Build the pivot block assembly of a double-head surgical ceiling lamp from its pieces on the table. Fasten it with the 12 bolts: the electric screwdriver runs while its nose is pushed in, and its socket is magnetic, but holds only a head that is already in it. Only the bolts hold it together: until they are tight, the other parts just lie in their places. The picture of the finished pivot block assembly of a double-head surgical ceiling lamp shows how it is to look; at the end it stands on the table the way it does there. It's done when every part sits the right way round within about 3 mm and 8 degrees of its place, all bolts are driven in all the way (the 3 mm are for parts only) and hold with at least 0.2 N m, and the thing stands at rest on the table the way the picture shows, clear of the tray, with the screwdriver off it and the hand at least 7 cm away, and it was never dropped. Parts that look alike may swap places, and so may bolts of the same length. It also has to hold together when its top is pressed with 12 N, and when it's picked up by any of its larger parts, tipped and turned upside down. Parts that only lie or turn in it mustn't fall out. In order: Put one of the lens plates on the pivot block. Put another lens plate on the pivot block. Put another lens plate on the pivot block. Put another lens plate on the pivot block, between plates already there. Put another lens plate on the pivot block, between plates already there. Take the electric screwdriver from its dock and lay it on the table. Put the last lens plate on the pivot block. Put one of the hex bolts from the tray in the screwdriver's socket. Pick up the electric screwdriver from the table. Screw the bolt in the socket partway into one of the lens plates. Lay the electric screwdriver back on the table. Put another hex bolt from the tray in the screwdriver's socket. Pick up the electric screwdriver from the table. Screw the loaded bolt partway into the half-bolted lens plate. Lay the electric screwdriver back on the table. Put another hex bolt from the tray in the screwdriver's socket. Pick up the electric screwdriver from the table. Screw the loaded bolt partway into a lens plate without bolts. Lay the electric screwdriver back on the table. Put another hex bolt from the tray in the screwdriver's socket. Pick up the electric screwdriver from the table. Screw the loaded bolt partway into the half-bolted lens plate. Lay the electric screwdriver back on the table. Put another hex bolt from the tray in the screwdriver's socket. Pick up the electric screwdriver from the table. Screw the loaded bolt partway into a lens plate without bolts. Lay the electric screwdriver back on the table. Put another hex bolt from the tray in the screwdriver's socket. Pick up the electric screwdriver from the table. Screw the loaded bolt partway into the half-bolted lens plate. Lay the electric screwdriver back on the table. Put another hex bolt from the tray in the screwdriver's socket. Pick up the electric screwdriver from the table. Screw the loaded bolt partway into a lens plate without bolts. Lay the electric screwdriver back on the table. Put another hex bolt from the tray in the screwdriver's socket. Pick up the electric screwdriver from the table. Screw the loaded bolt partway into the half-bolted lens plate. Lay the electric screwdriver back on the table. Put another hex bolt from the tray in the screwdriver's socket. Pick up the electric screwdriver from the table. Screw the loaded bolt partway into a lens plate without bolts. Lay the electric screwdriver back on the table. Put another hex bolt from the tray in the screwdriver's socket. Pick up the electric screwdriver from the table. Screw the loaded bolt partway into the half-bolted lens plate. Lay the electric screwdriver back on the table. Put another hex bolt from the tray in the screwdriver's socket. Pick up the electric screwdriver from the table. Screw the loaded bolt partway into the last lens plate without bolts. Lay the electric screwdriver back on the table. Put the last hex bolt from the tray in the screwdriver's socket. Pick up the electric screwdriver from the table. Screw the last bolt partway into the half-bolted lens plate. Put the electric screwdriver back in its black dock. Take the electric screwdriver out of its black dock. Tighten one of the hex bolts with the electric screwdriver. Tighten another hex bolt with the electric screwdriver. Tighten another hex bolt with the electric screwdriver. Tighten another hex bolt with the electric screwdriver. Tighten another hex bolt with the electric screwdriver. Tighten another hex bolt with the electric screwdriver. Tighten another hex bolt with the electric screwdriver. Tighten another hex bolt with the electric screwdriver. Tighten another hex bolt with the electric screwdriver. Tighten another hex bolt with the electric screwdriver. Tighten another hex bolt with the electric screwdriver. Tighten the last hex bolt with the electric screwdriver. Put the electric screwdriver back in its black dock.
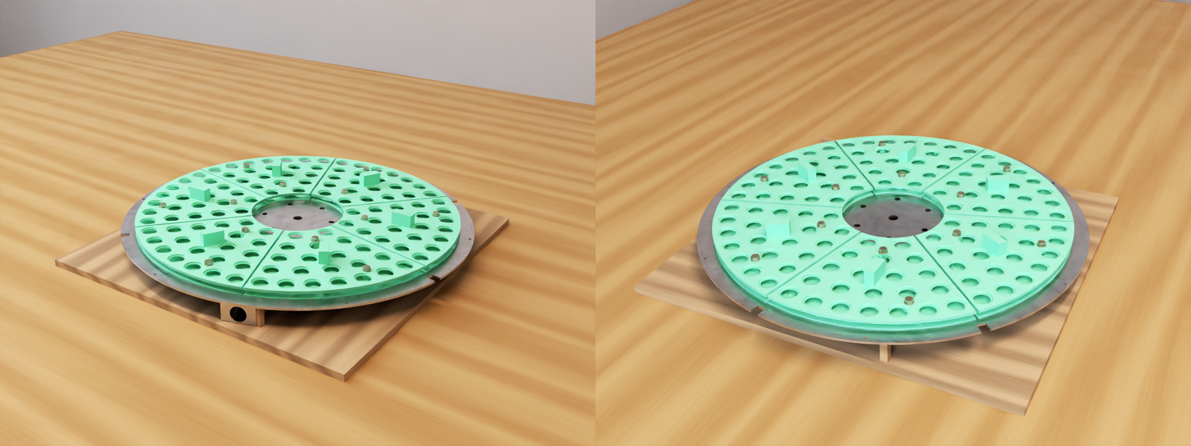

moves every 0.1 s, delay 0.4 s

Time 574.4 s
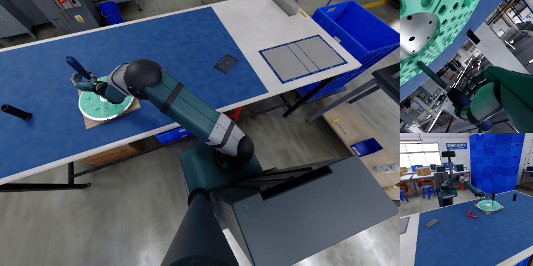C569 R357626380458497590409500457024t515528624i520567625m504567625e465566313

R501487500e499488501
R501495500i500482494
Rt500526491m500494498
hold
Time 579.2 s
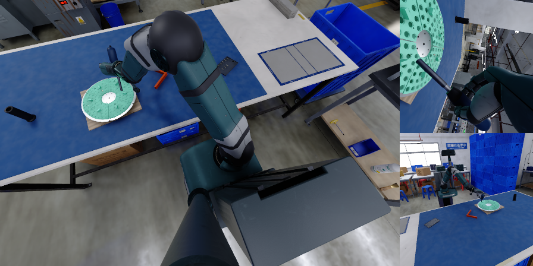C569 R397624389480555581402481489024t516528624i521566625m505567625e489542310

R535505503482514502500
R534505502482515502500
R534506501482515502500
R536505501483515502500t502526491
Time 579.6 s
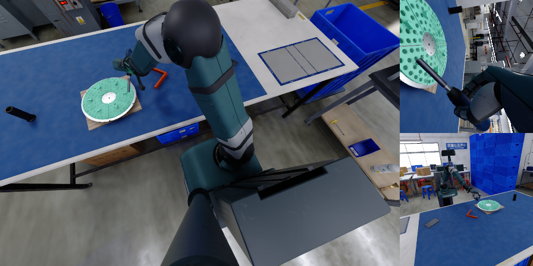C569 R412627390491575566403479511024t516528624i521566625m505567625e497537308

R537505500483516502500
R538506497484516502500
R539507496486516501500
R541507496487515501500t503525491
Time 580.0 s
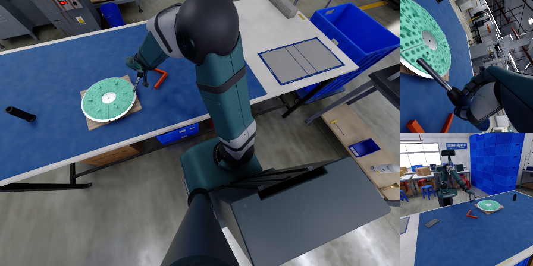C569 R426630389500589545409482536024t516528624i521566625m505567625e503534307

R542507496489515501500
R543508494490515501500
R541511493492514501500
R534515494494511501500
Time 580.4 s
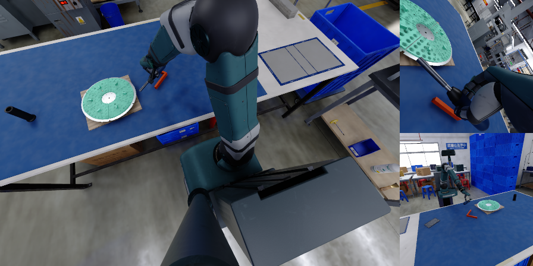C569 R442634386505597523420490560024t516528624i521566625m505567625e508532305

R526520496495508500500
R517524499497505500500
R510524500499503500500
R505519500
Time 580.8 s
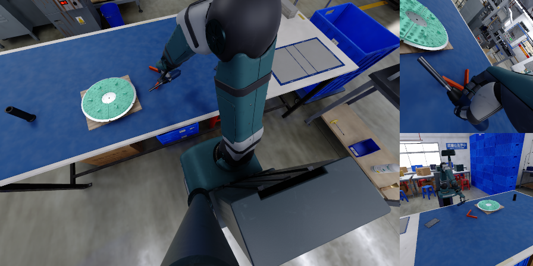C569 R459638382506599509435497576024t516528624i521566625m505567625e514529302

R502512500
hold
hold
R501499500
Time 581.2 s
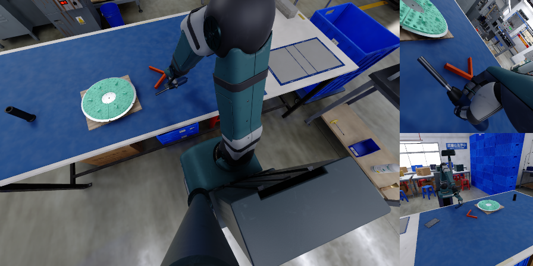C569 R465648381506600505440500580024t516528624i521566625m505567625e514531305

hold
hold
hold
hold
hold
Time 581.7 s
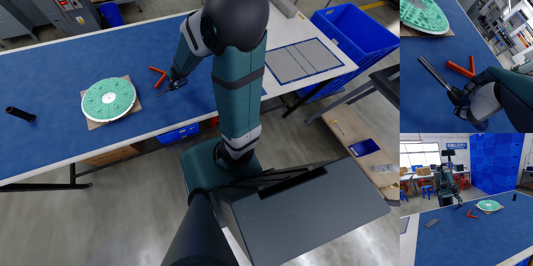C569 R465650381506600505440500580024t516528624i521566625m505567625e512532308

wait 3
R500502500
R501508500499501500500
R501512501499502501500
R501512501
R501511500500501501500
R501508500500501500500
R501507500
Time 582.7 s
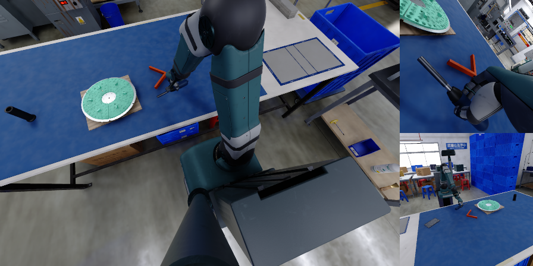C569 R465653381506600504441500581024t516528624i521566625m505567625e512532309

R501505501
R500504500t503525491
R500505500i499484495
R500506500
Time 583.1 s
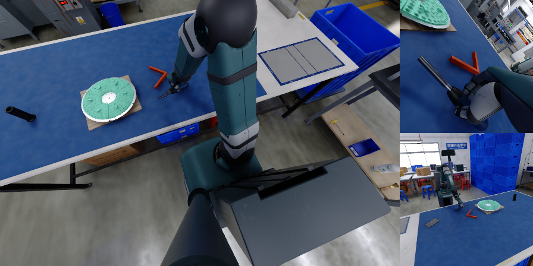C569 R465657381505600503442500581024t516528624i521566625m505567625e510534312

R501505500
R501504500
R501505500
R500505500
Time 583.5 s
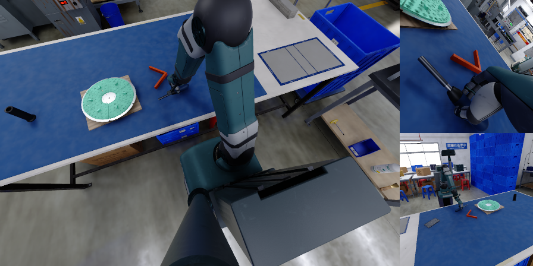C569 R465660381505600503442500581024t516528624i521566625m505567625e509535314

hold
Rt502526491i499483495
R501501500
Ri500483494
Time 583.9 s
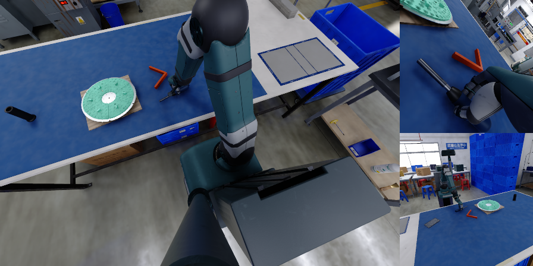C569 R465662382505600504442500581024t517528624i521567625m505567624e508536316

hold
Rt502525491
hold
Rt501526491
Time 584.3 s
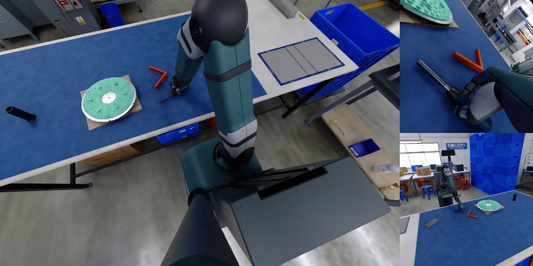C569 R465662382505600504442500581024t517528624i520567625m505567624e508536316

R500502500t501523493i499485496m500494498
Rt500510497i499494498m500497499
Rt500499500i500501500m500501500
Rt500497500i500503500m500503500
Rt500496500i500505500m500505500
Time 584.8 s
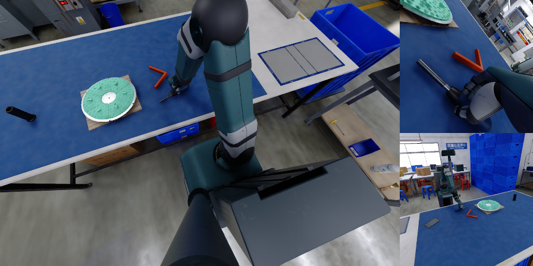C569 R465662382505600504442500581024t517528624i521566625m505567624e508536316

Rt499485500i500515500m500515501
Rt498485500i500513500m499513501
R500500500t498489500
hold
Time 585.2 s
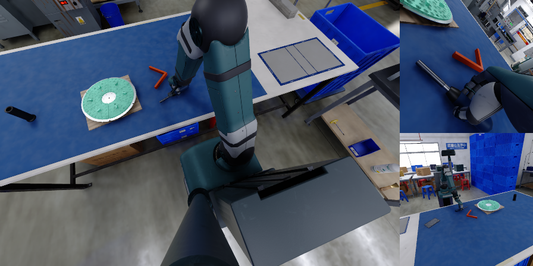C569 R465663382505600504442500581029t518525624i521569625m505569624e508537316

Rt499500500
Rt500498500i500502500m500502500
R500498500
R500495500
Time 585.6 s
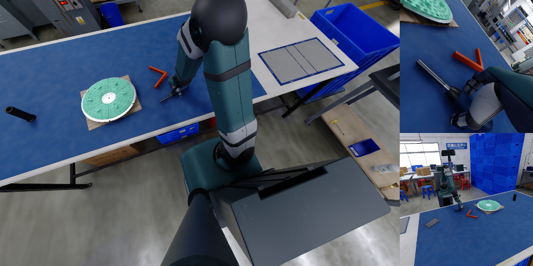C569 R465663382505600504442500581056t516511624i521582625m504582625e508537316

R500488499t500499500
R500482499
R500478499
R500477500
R500483500
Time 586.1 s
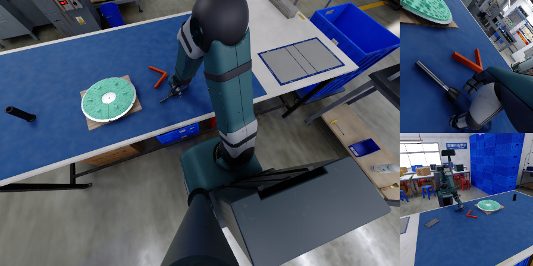C569 R465661382505600504442500581059t515509624i521584625m504584625e508536316

hold
hold
hold
hold
